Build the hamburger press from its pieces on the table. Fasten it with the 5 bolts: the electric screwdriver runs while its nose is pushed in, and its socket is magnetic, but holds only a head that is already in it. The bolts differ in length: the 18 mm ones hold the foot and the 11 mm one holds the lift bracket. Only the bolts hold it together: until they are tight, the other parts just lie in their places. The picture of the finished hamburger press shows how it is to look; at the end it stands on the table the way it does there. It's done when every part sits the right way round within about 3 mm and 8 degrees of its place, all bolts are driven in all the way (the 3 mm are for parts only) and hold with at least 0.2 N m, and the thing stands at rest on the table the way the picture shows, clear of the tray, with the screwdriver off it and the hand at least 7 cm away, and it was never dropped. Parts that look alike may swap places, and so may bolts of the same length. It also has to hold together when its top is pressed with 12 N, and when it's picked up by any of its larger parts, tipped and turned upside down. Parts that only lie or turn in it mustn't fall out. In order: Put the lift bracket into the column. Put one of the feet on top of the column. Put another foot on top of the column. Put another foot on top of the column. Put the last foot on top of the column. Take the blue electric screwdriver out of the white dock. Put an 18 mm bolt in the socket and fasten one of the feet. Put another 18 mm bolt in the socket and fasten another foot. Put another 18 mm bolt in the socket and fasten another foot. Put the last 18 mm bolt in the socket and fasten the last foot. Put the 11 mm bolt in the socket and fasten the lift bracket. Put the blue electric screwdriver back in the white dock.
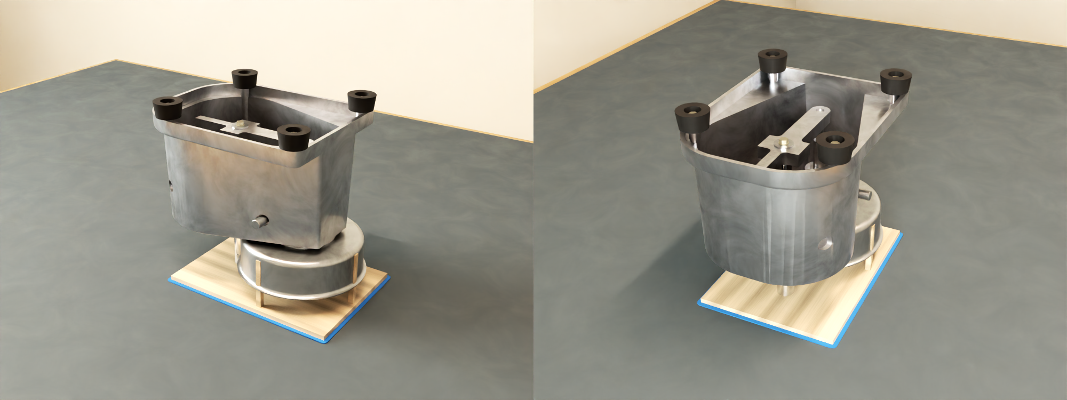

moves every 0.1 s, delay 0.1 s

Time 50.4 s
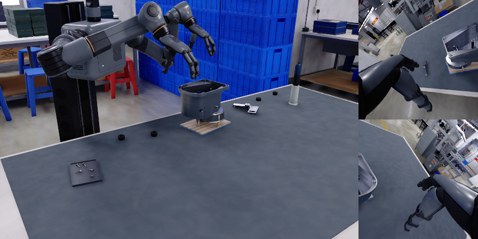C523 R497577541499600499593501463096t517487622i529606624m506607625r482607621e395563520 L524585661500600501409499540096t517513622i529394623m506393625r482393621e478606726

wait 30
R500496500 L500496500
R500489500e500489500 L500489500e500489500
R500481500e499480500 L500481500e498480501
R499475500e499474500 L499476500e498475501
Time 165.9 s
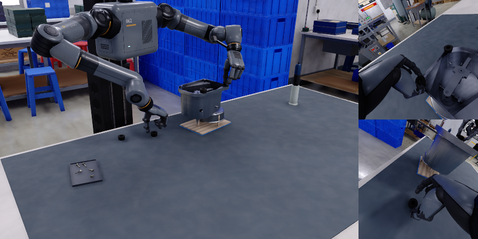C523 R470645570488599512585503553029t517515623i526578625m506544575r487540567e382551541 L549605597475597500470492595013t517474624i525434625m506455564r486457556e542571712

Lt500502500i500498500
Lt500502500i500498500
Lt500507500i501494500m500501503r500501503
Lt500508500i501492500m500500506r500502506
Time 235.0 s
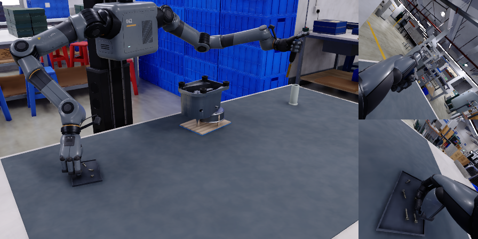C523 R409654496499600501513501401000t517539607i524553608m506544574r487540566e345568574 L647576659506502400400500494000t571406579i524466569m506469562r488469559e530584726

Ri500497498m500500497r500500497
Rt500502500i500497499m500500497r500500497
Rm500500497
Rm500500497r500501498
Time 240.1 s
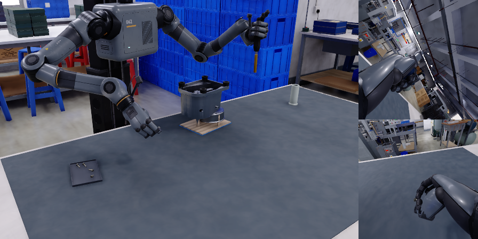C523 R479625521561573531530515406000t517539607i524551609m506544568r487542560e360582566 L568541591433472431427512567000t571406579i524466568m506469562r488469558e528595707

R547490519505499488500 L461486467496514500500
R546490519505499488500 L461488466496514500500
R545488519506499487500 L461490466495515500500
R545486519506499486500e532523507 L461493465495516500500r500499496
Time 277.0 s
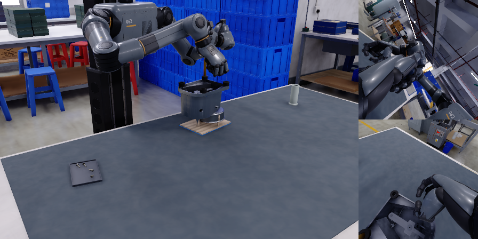C523 R532590581500590545573531439001t517534607i525559609m506544575r487540567e431565542 L511553619403479488486506599000t570406579i524467567m506469561r488470556e513602724

R464514473498509503500e461498490 L498503500
R460515469498513504500 L499504500
R459514468498515504500 L500504500
R459513468497516505500 L501504500
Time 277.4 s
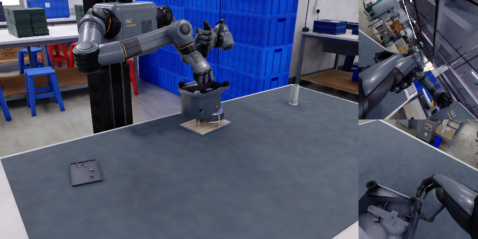C523 R515597568504591542559532426001t517534607i525559609m506544575r487540567e412565539 L511554619403480488486506599000t570406579i524467567m506469561r488470556e512602725

R459512469497517505500
R459512468497517505500
R459512467497516505500e462483501
R459511468497516505500 L501503499
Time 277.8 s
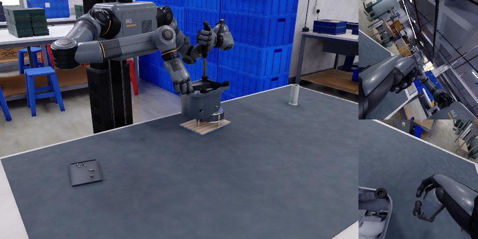C523 R496602554508593536536531412001t517534607i525559609m506544575r487540567e394559538 L511554619403480488486506599000t570406579i524467567m506469561r488470556e513602725

R458512469497516505500
R459512469497515505500 L501503500
R459513469497515505500
R459513470497516505500
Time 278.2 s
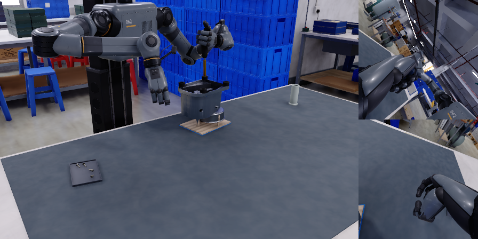C523 R478607540509595530512529405001t517534607i525559609m506544575r487540567e379550542 L510554619403480488486506599000t570406579i524467567m506469561r488470556e513602725

R458514470497516505500 L502503500
R458514470497516504500
R458515470497517504500 L501503500
R459516471496517505500
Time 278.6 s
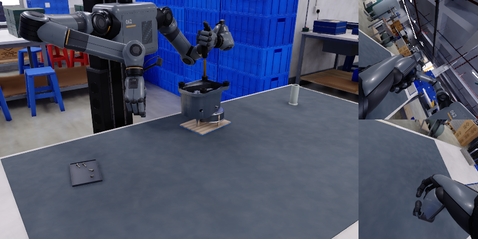C523 R459614526510597523485525404001t517534607i525559609m506544575r487540567e370536547 L511554619403480488486506599000t570406579i524467567m506469561r488470556e512602725

R460517472496517505500 L501504500
R461518473496517505500
R463520474496518505500
R465521476496518504500
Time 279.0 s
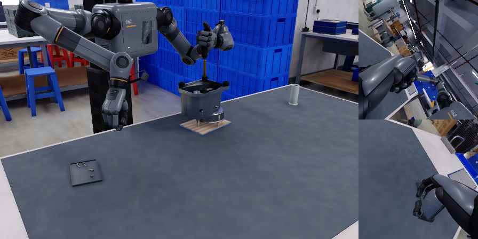C523 R441622514508598515459517411001t517534607i525559609m506544575r487540567e368532549 L511554619403480488486506599000t570406579i524467567m506469561r488470556e512602725

R467522478496518504500 L501503499
R470522481496518505500
R473522483496518505500
R476524485496517504500e502523496 L501503500
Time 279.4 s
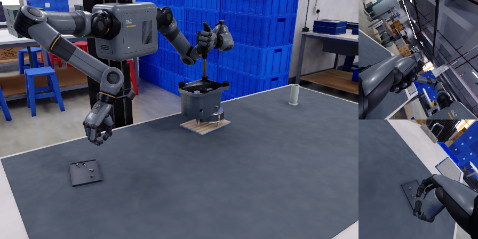C523 R428632505505600508435510425001t517534607i525559609m506544575r487540567e367539549 L511555619403480488486506599000t570406579i524467567m506469561r488470556e512602725

R479526487496517504500 L501504500
R484529491496515504500
R489532494497511503500
R494528496498506502500
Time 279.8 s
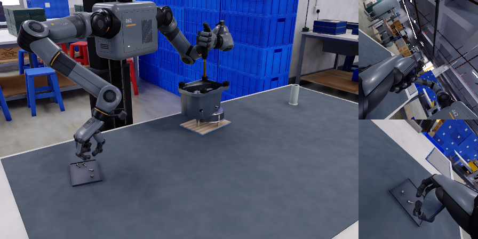C523 R420645500501600503420502441001t517534607i525559609m506544575r487540567e369552547 L510555619403480488486506599000t570406579i524467567m506469561r488470556e512602725

R499521499 L502503500
R501512501
R501504500
L501503500
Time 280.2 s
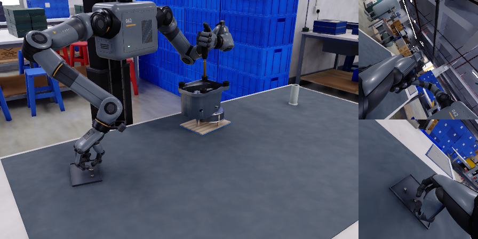C523 R419651500500600502419501442001t517534607i525559609m506544575r487540567e370557547 L511555619403480488486506599000t570406579i524467567m506469561r488470556e512602725

hold
L501503500
hold
hold
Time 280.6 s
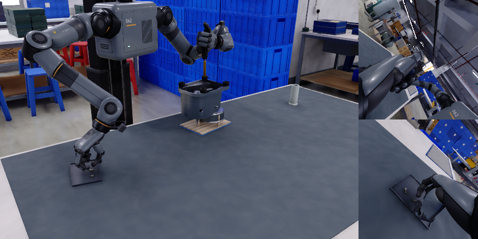C523 R419651500500600502419501442001t517534607i525559609m506544575r487540567e370557547 L511555619403480487486506599000t570406579i524467568m506469561r488470556e512602725

L501503500
hold
hold
L502500500
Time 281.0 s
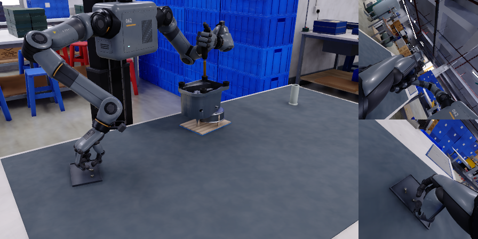C523 R419651500500600502419501442001t517534607i525559609m506544575r487540567e370557547 L511555619403480488486506599000t570406579i524467568m506469561r488470556e512602725

L503498500
L502497500
L501498500
L501498500
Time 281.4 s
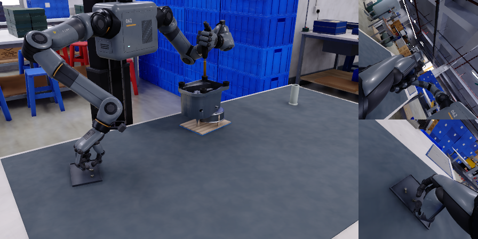C523 R420651500500600502419501442001t517534607i525559609m506544575r487540567e370557547 L511554619403479488486506599000t569406579i524467567m506469561r488470556e512602724

hold
hold
hold
hold
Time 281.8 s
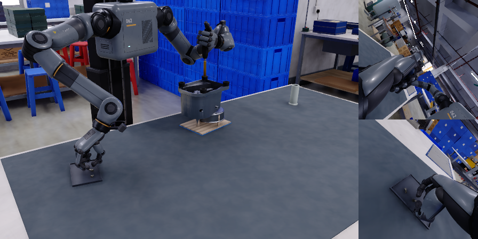C523 R420651500500600502419501442001t517534607i525559609m506544575r487540567e370557547 L512554619403478488486506599000t569406579i524467567m506469561r488470556e512602724

hold
hold
hold
hold
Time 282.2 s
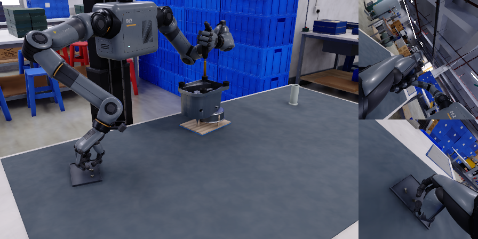C523 R420651500500600502419501442001t517534607i525559609m506544575r487540567e370557547 L512554619403478488486506599000t569406579i524467567m506470561r488470556e512602724

hold
hold
hold
hold
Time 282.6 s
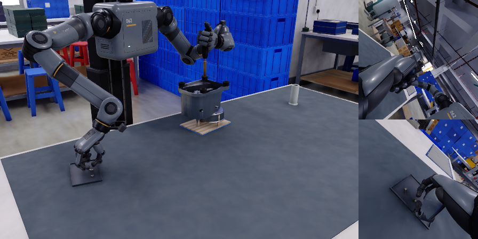C523 R420651500500600502419501442001t517534607i525559609m506544575r487540567e370557547 L512554619403478488486506599000t569406579i524467567m506470561r488470556e512602724

hold
hold
hold
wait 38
R499503500500498500500
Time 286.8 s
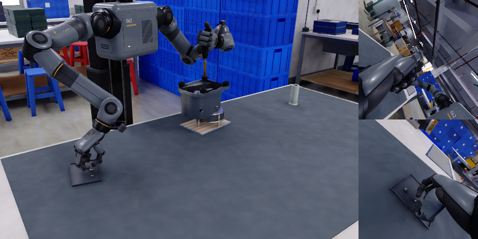C523 R420651500500600502419501442001t517534607i525559609m506544575r487540567e370557547 L512554619403478488486506599000t569406579i524467567m506470561r488470556e512602724

R499506500500497500500
R499506500500497500500
R499505499500497500500
R499504500
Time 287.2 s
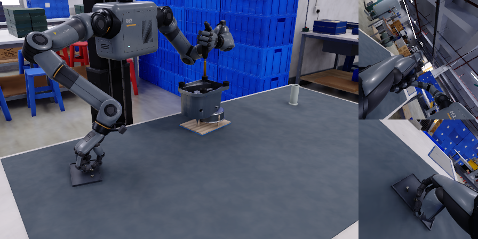C523 R419653499500600502421501438001t517534607i525559609m506544575r487540567e370558548 L512554619403478488486506599000t569406579i524467567m506470561r488470556e512602724

R499503500
hold
hold
Rt500503500i500497500
Rt500504500i500496500
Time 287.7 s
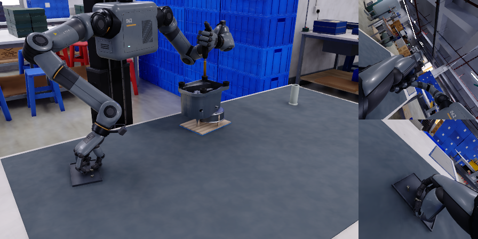C523 R419654499500600502422501438000t518534607i525558609m506544575r487540567e370559548 L512554619403478488486506599000t569406579i524467567m506470561r488470556e512602724

Rt500504500i500495500
Rt500503500i500495500
Rt500503500i500495500
Rt500503500i500499500
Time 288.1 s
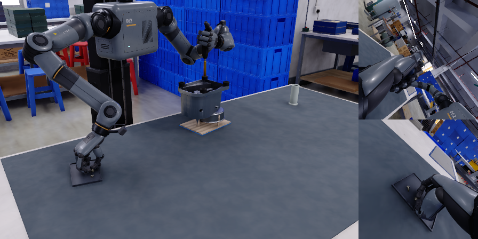C523 R419654499500600502422501438000t517538607i524552609m506544575r487540567e370559548 L512554619403478488486506599000t569406579i524467567m506470561r488470556e512602724

R500501500t500500499i500499499
Rt501502498i500498498m500500498r500500498
Ri500497498m500500497r500500497
Rt501503499i500497499m500500497
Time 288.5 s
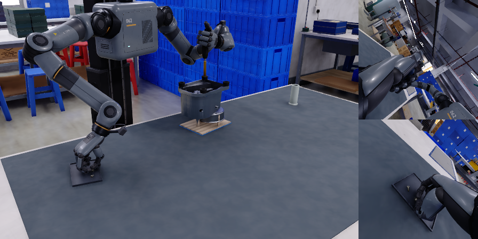C523 R419654499500600502422501438000t517539607i524552608m506544573r487540565e370559548 L512554619403478488486506599000t569406579i524467567m506470561r488470556e512602724

Rm500500497r500500497
Rm500500497r500500497
Rm500500497
Ri500497498r500501498
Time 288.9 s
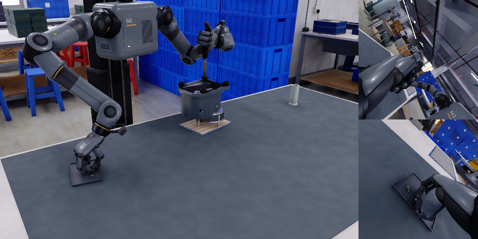C523 R419654499500600502422501438000t517539607i524552609m506544569r487540561e370559548 L512554619403478488486506599000t569406579i524467567m506470561r488470556e512602724

hold
Rm500500499
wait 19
Ri500496498
hold
hold
